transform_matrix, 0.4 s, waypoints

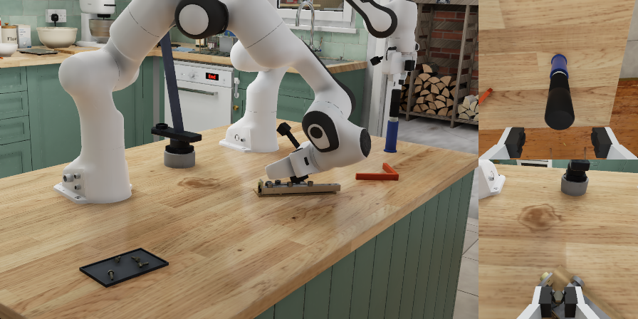R 405 -53 845, -91 0 -41, -3 100 5, 11. L 430 666 1015, 0 0 -100, 5 100 -1, 62. Camera 1260 -1361 1295, -58 77 -27, 79 61 3
right matrix: -0.406 -0.026 -0.914 0.405 -0.055 0.998 -0.004 -0.053 0.912 0.049 -0.407 0.845; gripper: 0.011
left matrix: -0.999 0.053 -0.003 0.430 0.053 0.999 -0.005 0.666 0.003 -0.005 -1.000 1.015; gripper: 0.062

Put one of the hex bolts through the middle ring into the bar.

right matrix: -0.456 0.257 -0.852 0.428 0.099 0.966 0.238 -0.041 0.884 0.025 -0.466 0.850; gripper: 0.000
